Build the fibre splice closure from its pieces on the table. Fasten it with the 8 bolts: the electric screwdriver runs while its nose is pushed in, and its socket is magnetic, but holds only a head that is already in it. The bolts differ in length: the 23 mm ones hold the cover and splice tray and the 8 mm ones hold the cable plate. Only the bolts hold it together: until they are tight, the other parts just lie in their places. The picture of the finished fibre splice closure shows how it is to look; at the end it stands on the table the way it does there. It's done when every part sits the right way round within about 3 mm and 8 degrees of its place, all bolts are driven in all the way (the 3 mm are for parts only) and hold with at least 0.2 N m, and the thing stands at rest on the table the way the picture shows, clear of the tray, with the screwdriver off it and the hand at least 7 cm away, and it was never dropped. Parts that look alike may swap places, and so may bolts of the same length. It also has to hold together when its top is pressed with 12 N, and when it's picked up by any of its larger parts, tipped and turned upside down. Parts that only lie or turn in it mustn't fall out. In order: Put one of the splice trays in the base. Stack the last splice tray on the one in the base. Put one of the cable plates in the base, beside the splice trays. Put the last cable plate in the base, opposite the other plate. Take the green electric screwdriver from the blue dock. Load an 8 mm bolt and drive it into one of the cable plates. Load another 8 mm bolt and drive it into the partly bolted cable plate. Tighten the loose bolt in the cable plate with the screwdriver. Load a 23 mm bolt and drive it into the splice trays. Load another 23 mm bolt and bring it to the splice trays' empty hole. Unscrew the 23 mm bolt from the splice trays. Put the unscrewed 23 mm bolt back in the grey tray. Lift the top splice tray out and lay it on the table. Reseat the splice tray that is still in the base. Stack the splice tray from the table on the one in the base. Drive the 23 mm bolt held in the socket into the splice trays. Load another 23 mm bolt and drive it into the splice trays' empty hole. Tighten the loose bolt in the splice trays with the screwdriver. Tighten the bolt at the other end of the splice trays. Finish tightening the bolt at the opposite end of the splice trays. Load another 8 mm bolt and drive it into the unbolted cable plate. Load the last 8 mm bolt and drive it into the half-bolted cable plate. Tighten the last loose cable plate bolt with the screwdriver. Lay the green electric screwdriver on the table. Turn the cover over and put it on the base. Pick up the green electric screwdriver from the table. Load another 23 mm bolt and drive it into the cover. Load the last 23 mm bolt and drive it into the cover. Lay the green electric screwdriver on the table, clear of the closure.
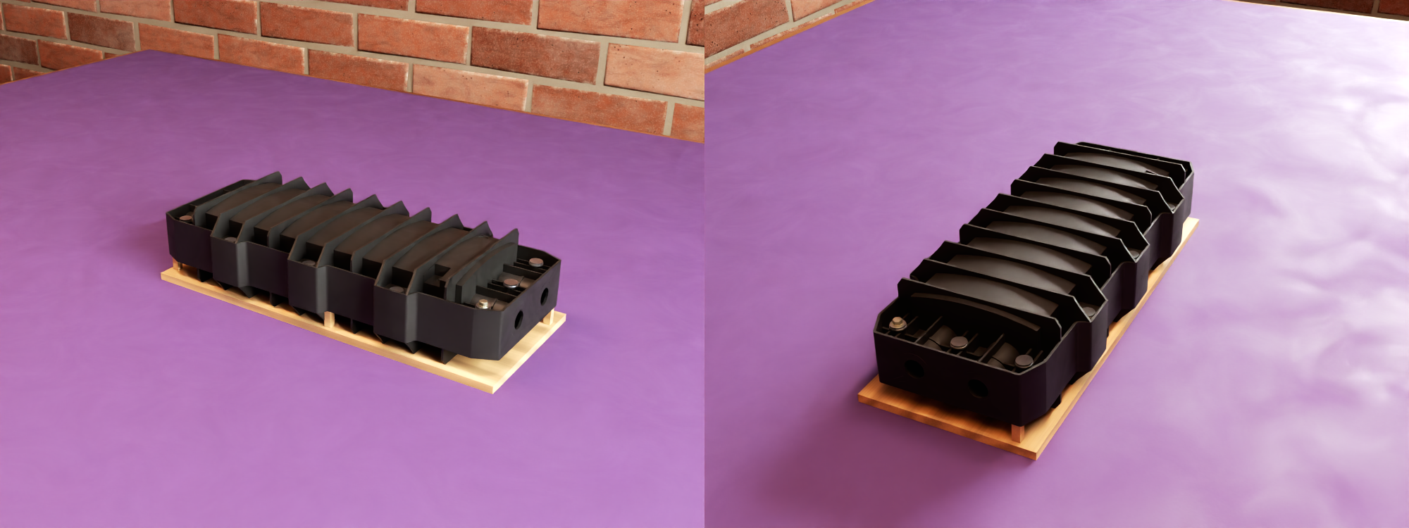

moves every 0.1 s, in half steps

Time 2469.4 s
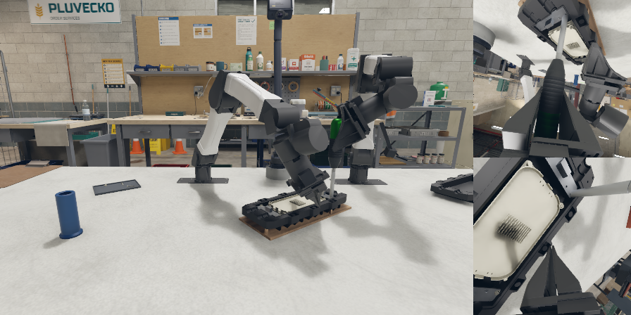C513 R556561404555583493583446514002 L568529423419555521478505403035

hold
hold
hold
hold
hold
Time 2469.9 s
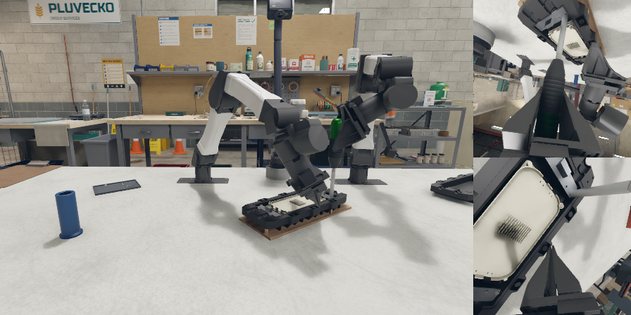C513 R556561404555583493583446514002 L568529423419555521478505403035

hold
hold
hold
hold
hold
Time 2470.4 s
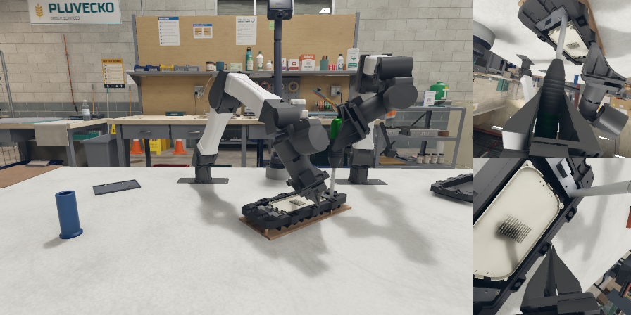C513 R556561404555583493583446514002 L568529423419555521478505403035

hold
hold
hold
hold
hold
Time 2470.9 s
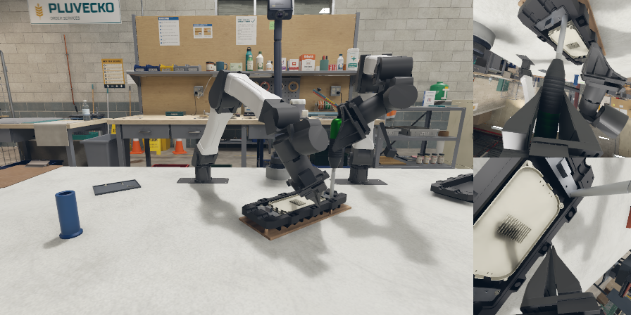C513 R556561404555583493583446514002 L568529423419555521478505403035

hold
hold
hold
hold
hold
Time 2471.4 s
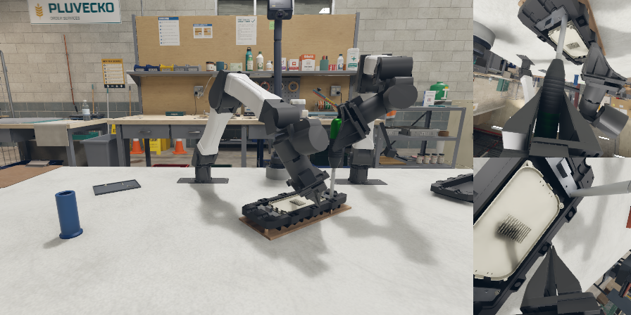C513 R556561404555583493583446514002 L568529423419555521478505403035

hold
hold
hold
hold
hold
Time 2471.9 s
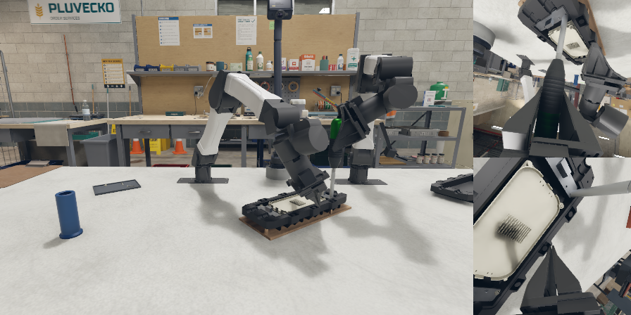C513 R556561404555583493583446514002 L568529423419555521478505403035

hold
hold
hold
hold
hold
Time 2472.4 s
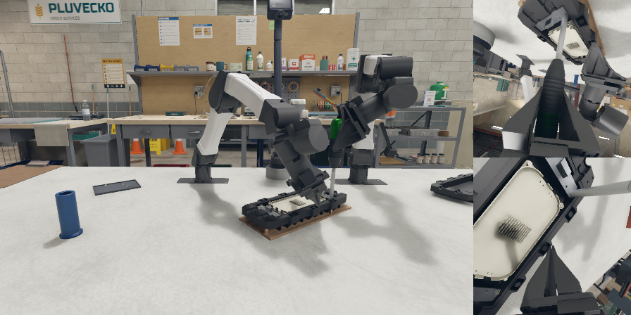C513 R556561404555583493583446514002 L568529423419555521478505403035

hold
hold
hold
hold
hold
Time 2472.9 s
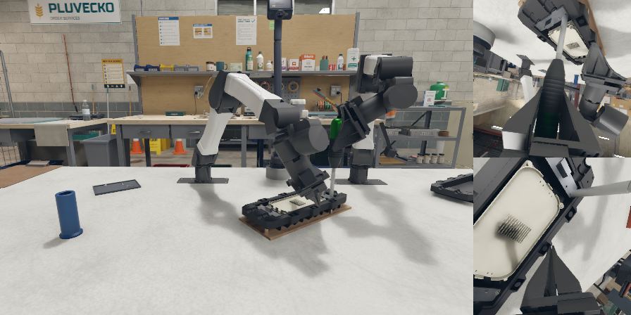C513 R556561404555583493583446514002 L568529423419555521478505403035

hold
hold
hold
hold
hold
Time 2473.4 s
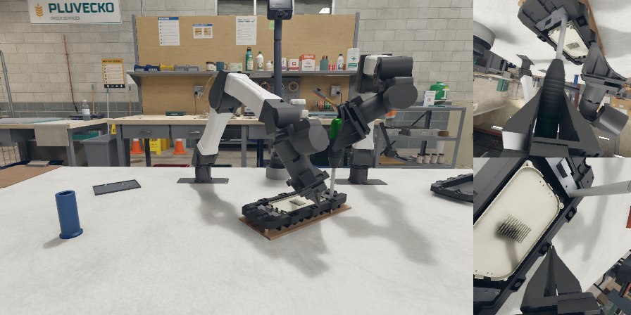C513 R556561404555583493583446514002 L568529423419555521478505403035

hold
hold
hold
hold
hold
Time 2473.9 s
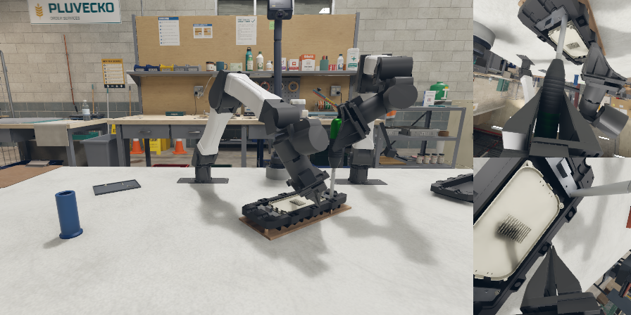C513 R556561404555583493583446514002 L568529423419555521478505403035

hold
hold
hold
hold
hold
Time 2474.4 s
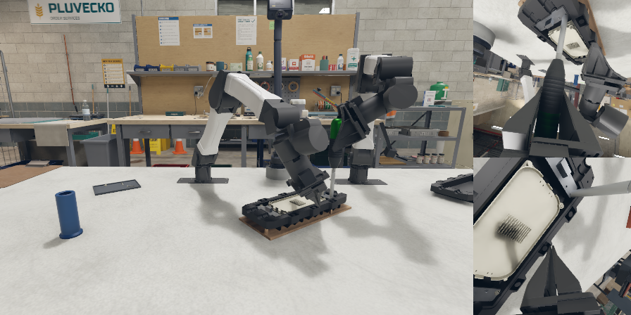C513 R556561404555583493583446514002 L568529423419555521478505403035

hold
hold
hold
hold
hold
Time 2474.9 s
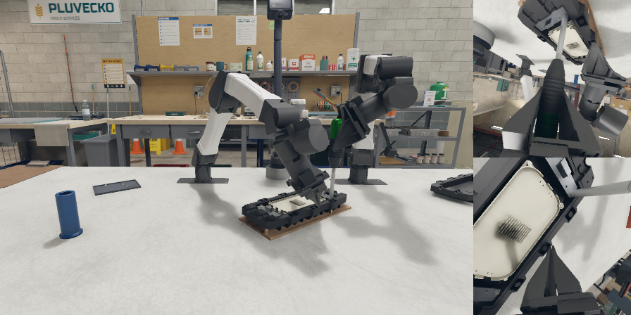C513 R556561404555583493583446514002 L568529423419555521478505403035

hold
hold
hold
hold
hold
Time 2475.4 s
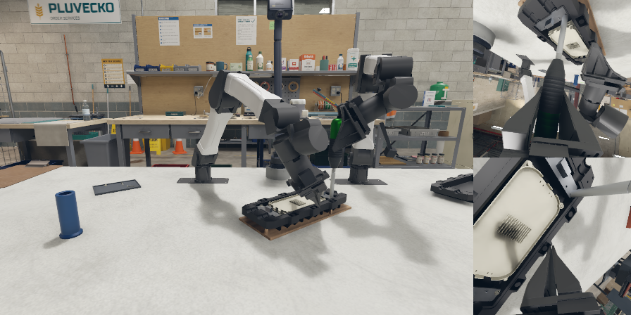C513 R556561404555583493583446514002 L568529423419555521478505403035

hold
hold
hold
hold
hold
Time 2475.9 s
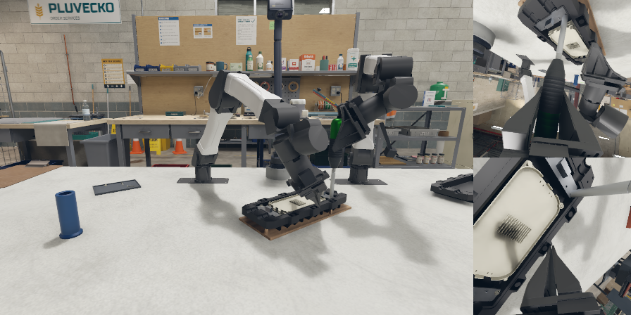C513 R556561404555583493583446514002 L568529423419555521478505403035

hold
hold
hold
hold
hold
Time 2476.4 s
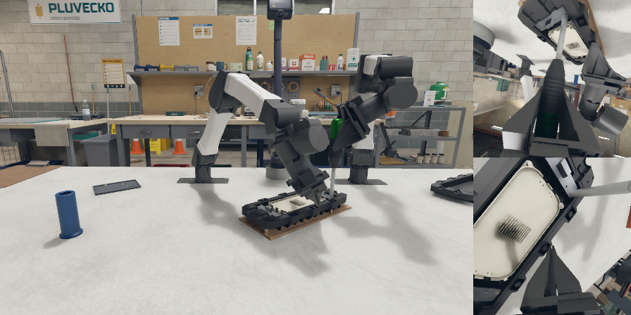C513 R556561404555583493583446514002 L568529423419555521478505403035

hold
hold
hold
hold
hold
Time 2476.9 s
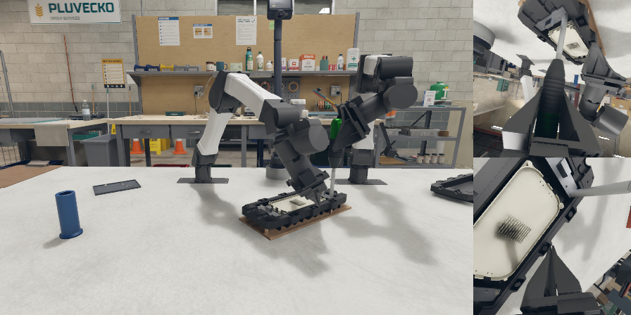C513 R556561404555583493583446514002 L568529423419555521478505403035

hold
hold
hold
hold
hold
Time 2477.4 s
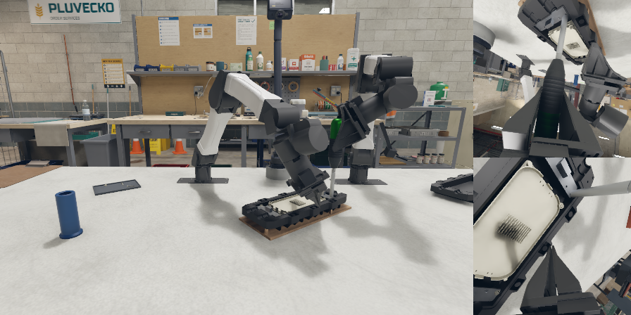C513 R556561404555583493583446514002 L568529423419555521478505403035

hold
hold
hold
hold
hold
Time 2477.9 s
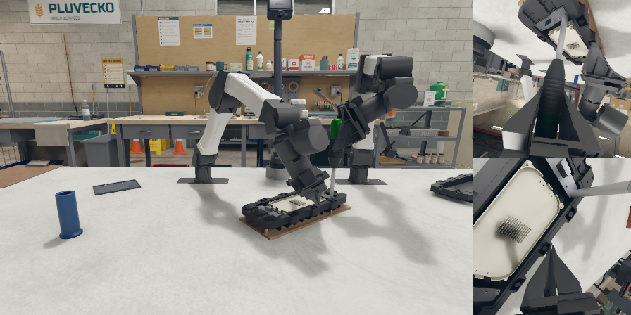C513 R556561404555583493583446514002 L568529423419555521478505403035

hold
hold
hold
hold
hold
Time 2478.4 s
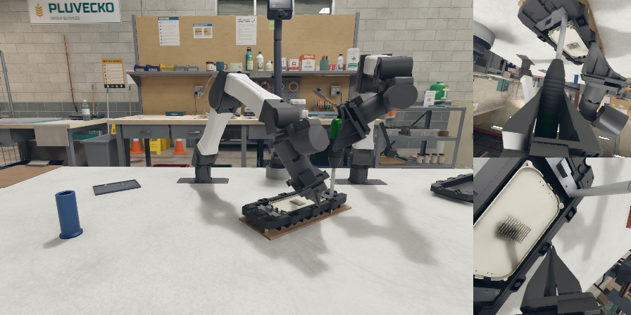C513 R556561404555583493583446514002 L568529423419555521478505403035

hold
hold
hold
hold
hold
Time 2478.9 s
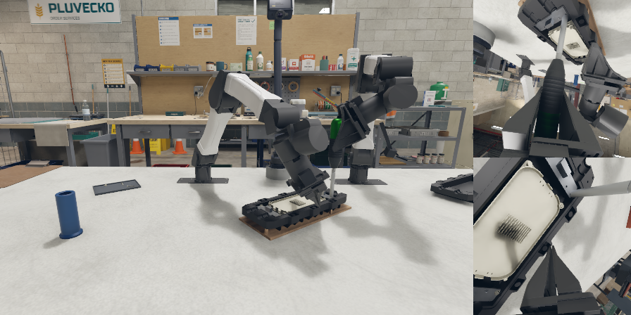C513 R556561404555583493583446514002 L568529423419555521478505403035

hold
hold
hold
hold
hold
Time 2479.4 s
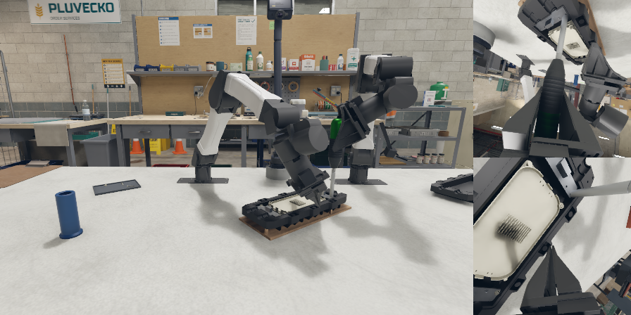C513 R556561404555583493583446514002 L568529423419555521478505403035

hold
hold
hold
L494498494
hold
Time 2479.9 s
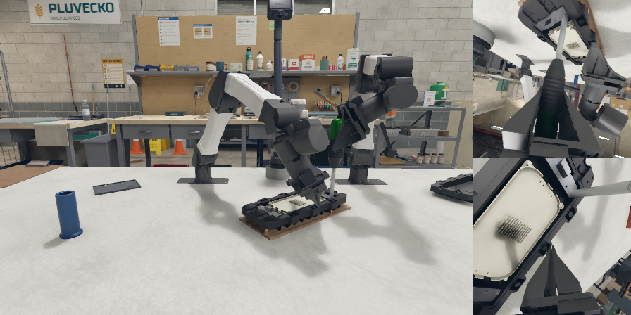C513 R556561404555583493583446514002 L568529423419555521478505403035

hold
hold
hold
hold
hold
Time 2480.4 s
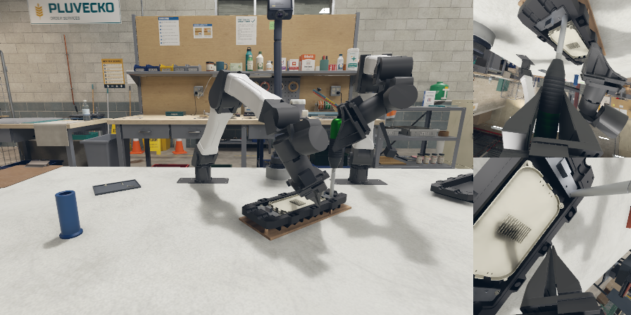C513 R556561404555583493583446514002 L568529423419555521478505403035

hold
hold
hold
hold
hold
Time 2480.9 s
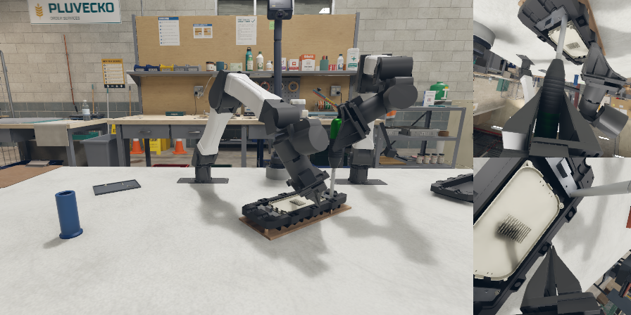C513 R556561404555583493583446514002 L568529423419555521478505403035

hold
hold
hold
hold
hold
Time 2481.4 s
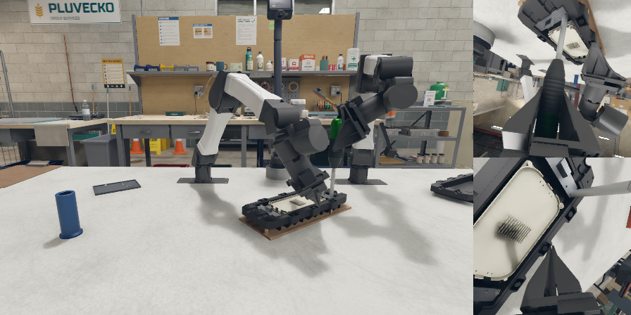C513 R556561404555583493583446514002 L568529423419555521478505403035

hold
hold
hold
hold
hold
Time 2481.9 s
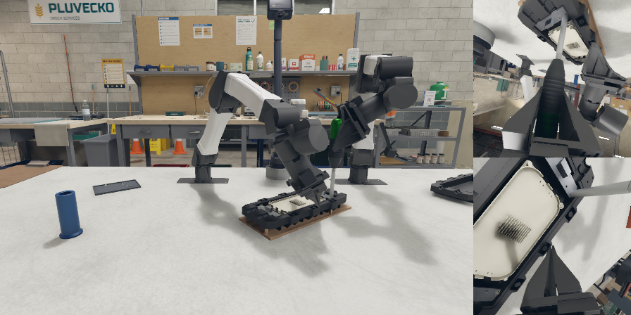C513 R556561404555583493583446514002 L568529423419555521478505403035

hold
hold
hold
hold
hold
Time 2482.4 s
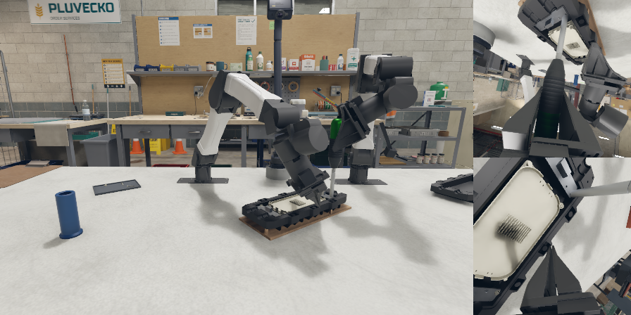C513 R556561404555583493583446514002 L568529423419555521478505403035

hold
hold
hold
hold
hold
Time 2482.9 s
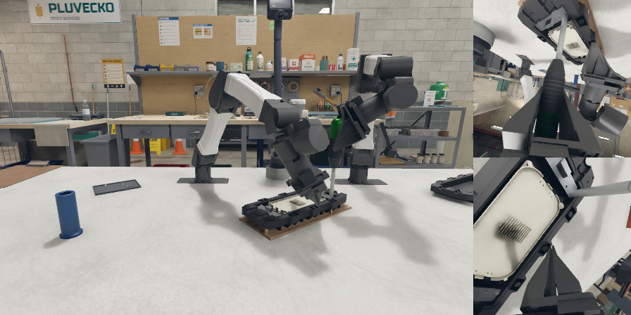C513 R556561404555583493583446514002 L568529423419555521478505403035

hold
hold
hold
hold
hold
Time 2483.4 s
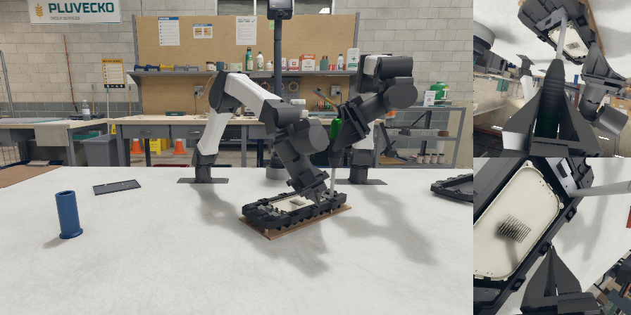C513 R556561404555583493583446514002 L568529423419555521478505403035

hold
hold
hold
hold
hold
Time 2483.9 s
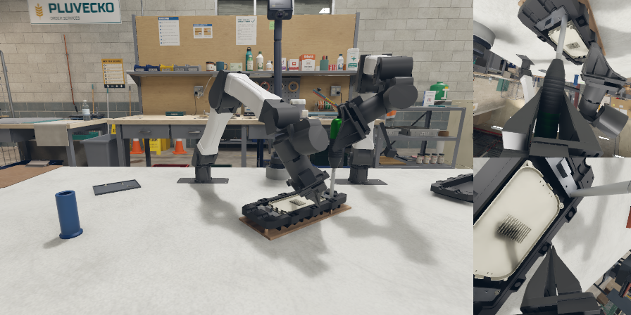C513 R556561404555583493583446514002 L568529423419555521478505403035

hold
hold
hold
hold
hold
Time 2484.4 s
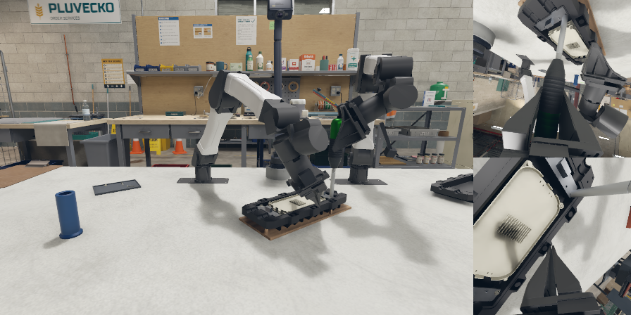C513 R556561404555583493583446514002 L568529423419555521478505403035

hold
hold
hold
hold
hold
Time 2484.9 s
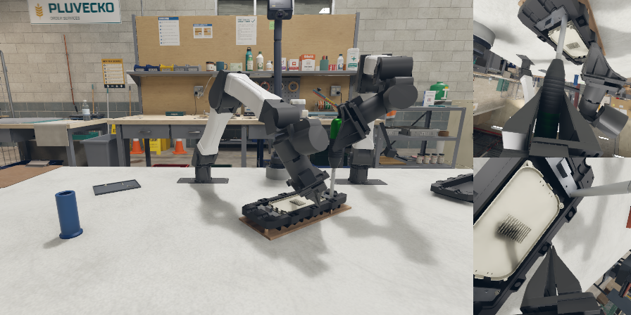C513 R556561404555583493583446514002 L568529423419555521478505403035

hold
hold
hold
hold
L494494496498500506500
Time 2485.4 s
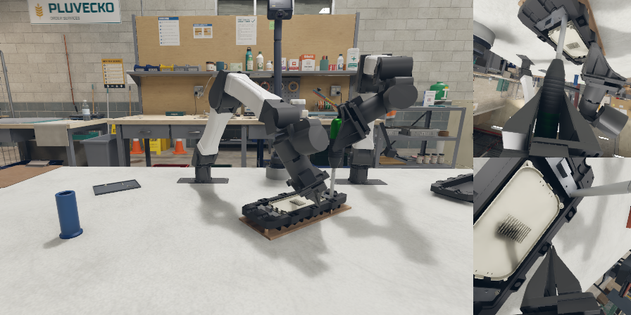C513 R556561404555583493583446514002 L568529423419555521478505403035

L492474500494500510500
L490456504488500514500
L490454506
hold
hold
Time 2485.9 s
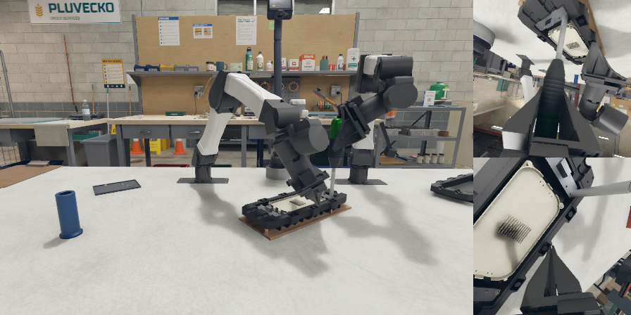C513 R556561404555583493583446514002 L568529423419555521478505403035

hold
hold
hold
hold
hold
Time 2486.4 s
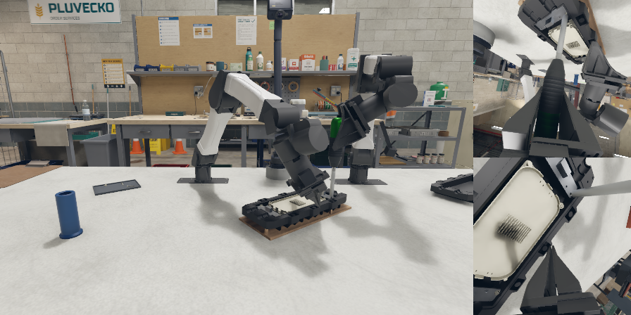C513 R556561404555583493583446514002 L568529423419555521478504403035

hold
hold
hold
hold
hold
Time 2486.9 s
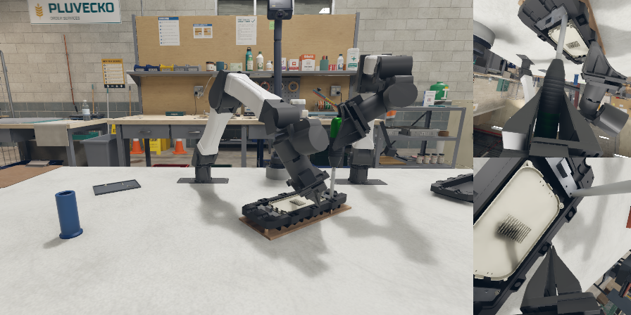C513 R556561404555583493583446514002 L568529423419555521478504403035

hold
hold
hold
hold
hold
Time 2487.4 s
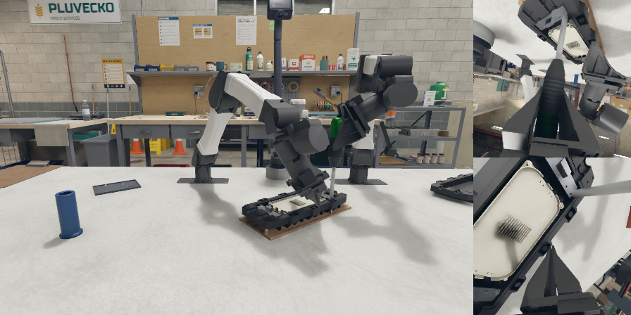C513 R556561404555583493583446514002 L568529423419555521478504403035

hold
hold
hold
hold
hold
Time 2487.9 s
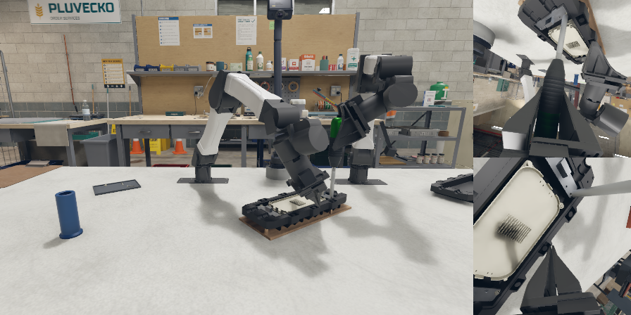C513 R556561404555583493583446514002 L568529423419555521478504403035

hold
hold
hold
hold
hold
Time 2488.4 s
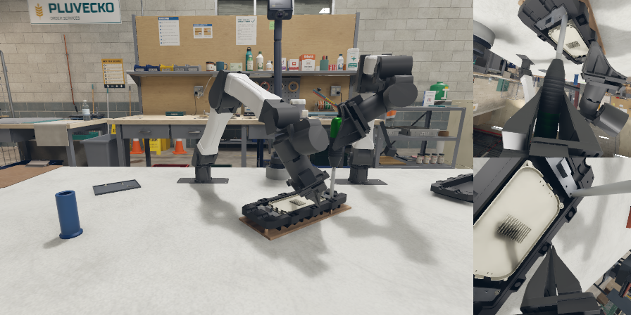C513 R556561404555583493583446514002 L568529423419555521478504403035

hold
hold
hold
hold
hold
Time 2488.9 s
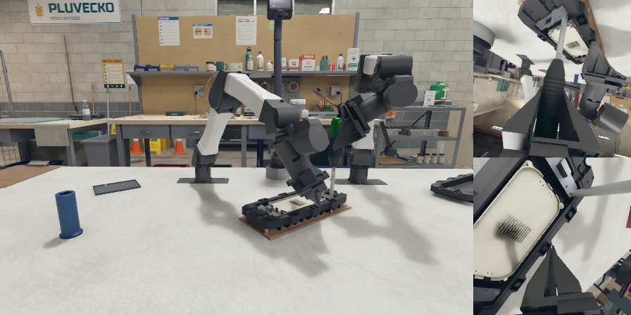C513 R556561404555583493583446514002 L568529423419555521478504403035

hold
hold
hold
hold
hold
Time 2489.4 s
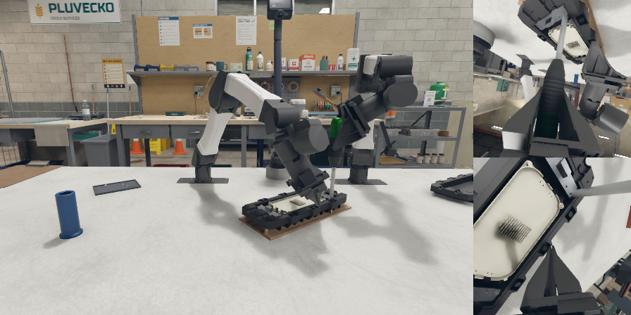C513 R556561404555583493583446514002 L568529423419555521478504403035

hold
hold
hold
hold
hold
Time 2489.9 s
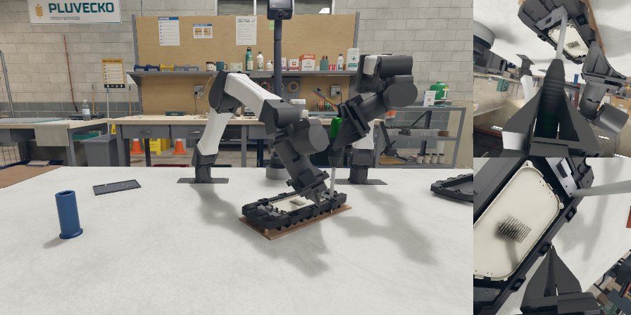C513 R556561404555583493583446514002 L568529423419555521478504403035

hold
hold
hold
hold
hold
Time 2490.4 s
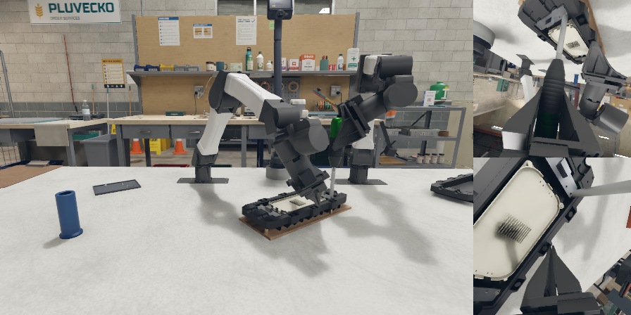C513 R556561404555583493583446514002 L568529423419555521478504403035

hold
hold
hold
hold
hold
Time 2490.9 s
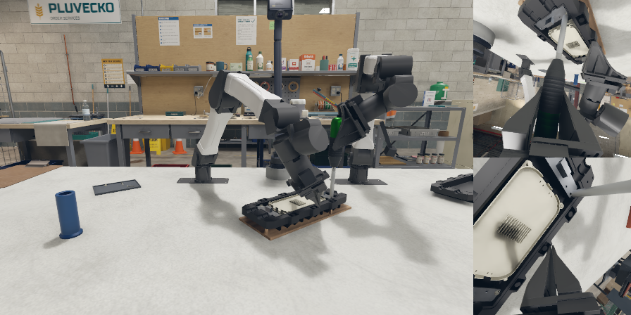C513 R556561404555583493583446514002 L568529423419555521478504403035

hold
hold
hold
hold
hold
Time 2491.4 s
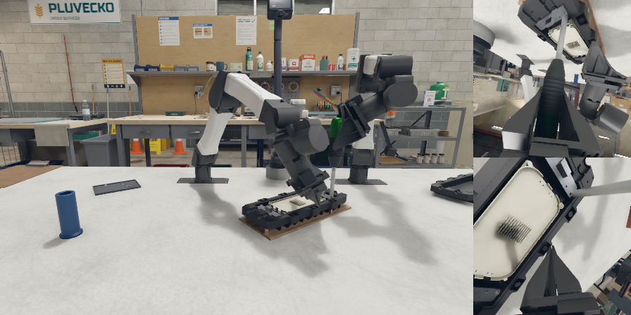C513 R556561404555583493583446514002 L568529423419555521478504403035

hold
hold
hold
hold
hold
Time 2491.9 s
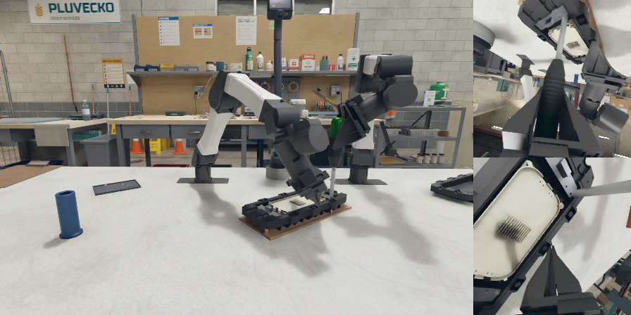C513 R556561404555583493583446514002 L568529423419555521478504403035

hold
hold
hold
hold
hold
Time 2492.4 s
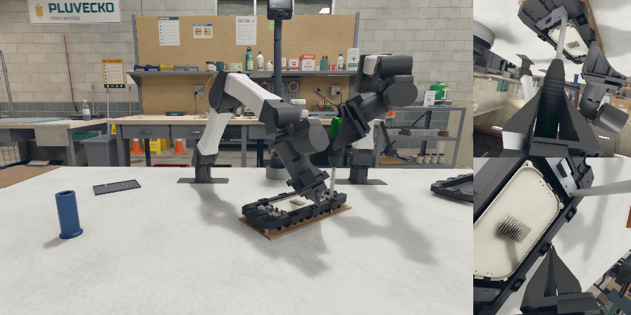C513 R556561404555583493583446514002 L568529423419555521478504403035

hold
hold
hold
hold
hold
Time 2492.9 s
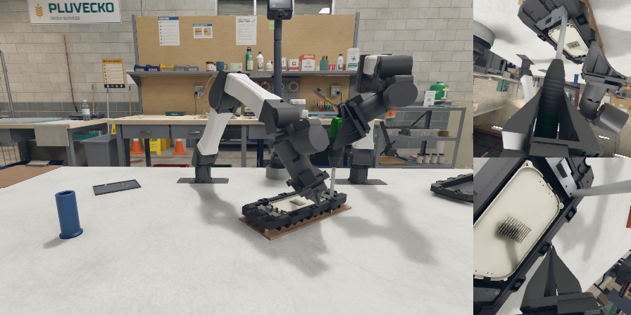C513 R556561404555583493583446514002 L568529423419555521478504403035

hold
hold
hold
hold
hold
